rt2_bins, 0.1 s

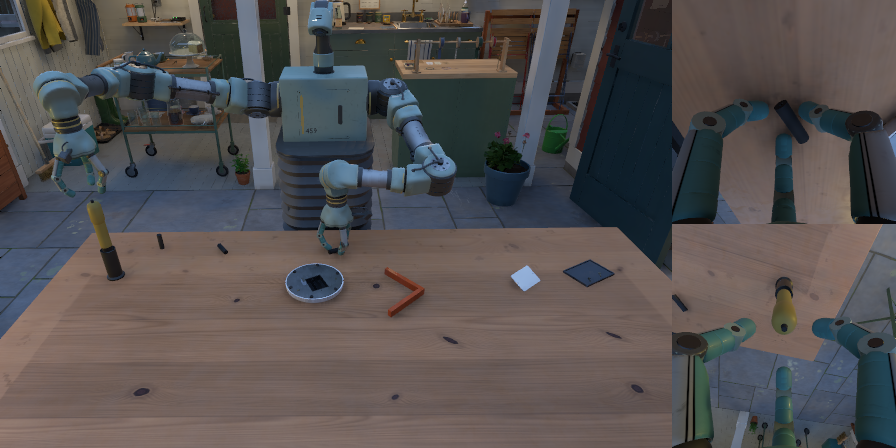R 484 -595 1041, 0 0 -100, -26 -97 0, 62, tips 0 -39 147, 34 19 146, -34 19 147. L 371 35 775, 0 0 -100, 92 40 0, 34, tips 0 25 146, 22 -13 147, -21 -13 146. Base. Camera 1532 41 1545, -86 -1 -51, 0 100 -1

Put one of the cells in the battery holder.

0 128 128 128 128 128 128 144 128 128 128 128 128 128 128 128 128 128 128 128 128 128 128 204 128 125 128 125 130 128 131 130 128 128 128 128
